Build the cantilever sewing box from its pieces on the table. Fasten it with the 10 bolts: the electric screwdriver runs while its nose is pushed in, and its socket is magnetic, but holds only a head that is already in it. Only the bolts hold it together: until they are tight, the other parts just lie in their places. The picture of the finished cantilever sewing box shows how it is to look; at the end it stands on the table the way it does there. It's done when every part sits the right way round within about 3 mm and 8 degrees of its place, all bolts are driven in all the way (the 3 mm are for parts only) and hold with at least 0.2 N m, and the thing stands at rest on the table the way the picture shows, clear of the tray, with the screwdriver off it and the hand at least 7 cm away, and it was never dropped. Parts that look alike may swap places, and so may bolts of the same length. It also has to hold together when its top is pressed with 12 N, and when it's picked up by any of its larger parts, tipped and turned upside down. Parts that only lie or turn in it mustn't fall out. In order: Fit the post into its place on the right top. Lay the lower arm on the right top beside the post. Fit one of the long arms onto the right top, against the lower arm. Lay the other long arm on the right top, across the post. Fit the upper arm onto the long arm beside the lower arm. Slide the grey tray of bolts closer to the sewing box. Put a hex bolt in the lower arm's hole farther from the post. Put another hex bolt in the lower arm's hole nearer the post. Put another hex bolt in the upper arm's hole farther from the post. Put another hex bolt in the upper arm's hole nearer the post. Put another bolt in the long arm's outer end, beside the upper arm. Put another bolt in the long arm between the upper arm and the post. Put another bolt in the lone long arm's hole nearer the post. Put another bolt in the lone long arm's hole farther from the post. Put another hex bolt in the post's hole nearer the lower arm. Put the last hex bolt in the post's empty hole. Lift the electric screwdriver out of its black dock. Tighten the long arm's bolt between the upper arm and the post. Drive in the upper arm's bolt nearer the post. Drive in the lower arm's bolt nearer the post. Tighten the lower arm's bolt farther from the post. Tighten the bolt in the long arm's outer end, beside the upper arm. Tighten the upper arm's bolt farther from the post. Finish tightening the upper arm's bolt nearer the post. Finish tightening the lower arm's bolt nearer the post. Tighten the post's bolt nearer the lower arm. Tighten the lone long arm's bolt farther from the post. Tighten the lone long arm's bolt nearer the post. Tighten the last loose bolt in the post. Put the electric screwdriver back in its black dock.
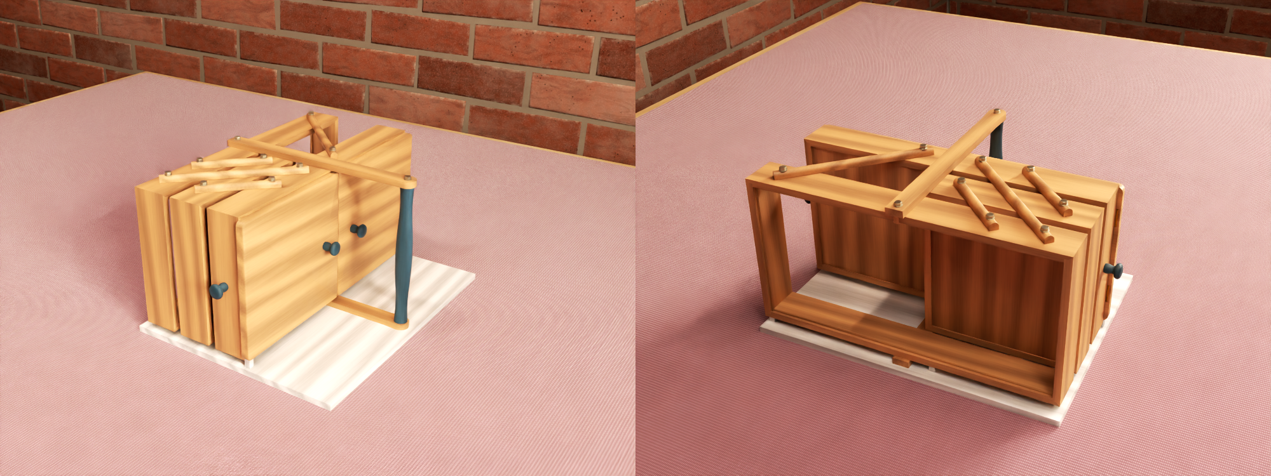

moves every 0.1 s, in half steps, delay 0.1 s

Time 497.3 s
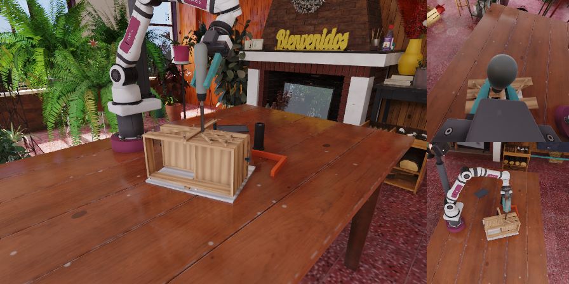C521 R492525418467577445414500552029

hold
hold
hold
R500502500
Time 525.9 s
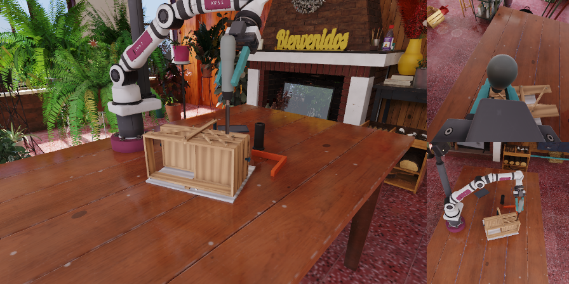C521 R509521402468577445414501551029

R514502536
R512502528
R506500517
hold
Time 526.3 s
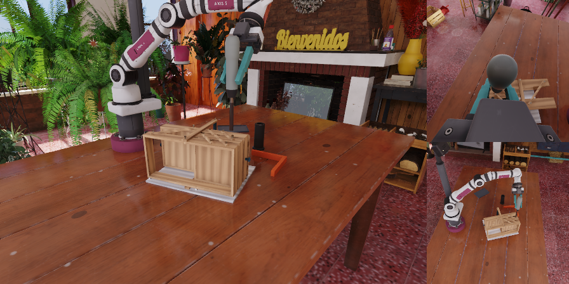C521 R511521409468577445414501551029

R501498503
hold
hold
hold
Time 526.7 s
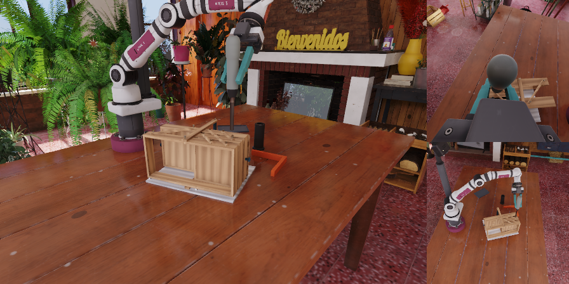C521 R511521409468577445414501552029

hold
hold
hold
hold
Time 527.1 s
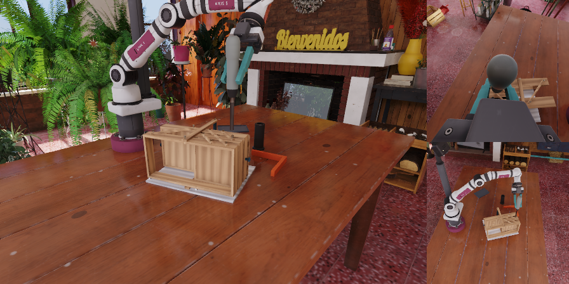C521 R511521409468577445414501552029

hold
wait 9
R502506501
R503514502
R503516502
